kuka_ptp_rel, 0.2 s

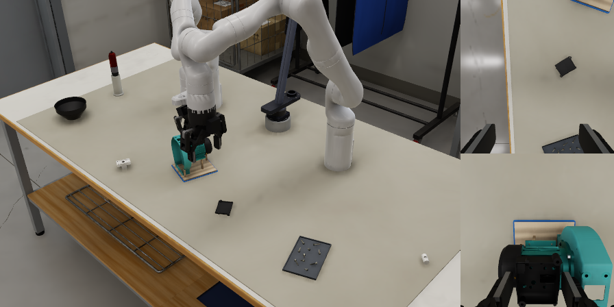R joints 26 34 -24 96 16 54 16, 406 -15 141, 0 0 -100, 95 -30 0, 53. L joints 2 34 -11 64 6 82 79, 599 260 282, 0 0 -100, -100 1 0, 85. Camera 1416 1238 1095, -57 -61 -54, -71 70 -4

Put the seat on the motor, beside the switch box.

R: PTP_REL {A1 -0.65, A2 -1.16, A3 -0.57, A4 -0.91, A5 -0.57, A6 2.01, A7 1.20}
